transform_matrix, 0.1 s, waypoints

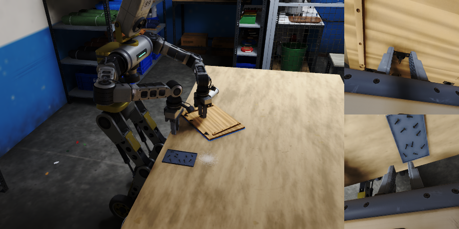R 399 -288 131, 0 0 -100, -1 -100 0, 26. L 433 44 32, 0 0 -100, 75 -66 0, 33. Base. Camera 822 -1346 888, -33 80 -51, 93 36 -4
right matrix: 1.000 -0.006 -0.001 0.399 -0.006 -1.000 0.002 -0.288 -0.001 -0.002 -1.000 0.131; gripper: 0.026
left matrix: 0.662 0.750 0.000 0.433 0.750 -0.662 0.002 0.044 0.001 -0.001 -1.000 0.032; gripper: 0.033
base: 0.000 0.000 0.000

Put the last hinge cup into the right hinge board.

left matrix: 0.658 0.753 0.003 0.433 0.753 -0.658 0.010 0.043 0.009 -0.004 -1.000 0.042; gripper: 0.023
